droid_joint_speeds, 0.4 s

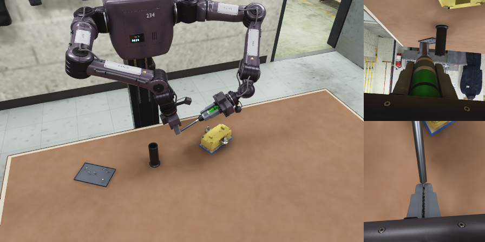R joints 86 14 -106 91 -59 -2 -104, 443 52 861, 0 24 -97, 100 0 0, 1. L joints 85 70 -119 99 -18 48 43, 443 181 918, 0 -90 -43, 100 0 0, 29. Torso joints 750. Base. Camera 1359 -214 1736, -72 23 -65, 31 95 -1

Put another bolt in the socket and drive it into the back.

[0.00, -0.01, 0.00, 0.01, -0.01, -0.01, 0.02, 0.85, 0.02, 0.03, 0.00, 0.00, -0.03, 0.03, -0.02, 1.00, 0.000, 0.000, 0.000, 0.000]
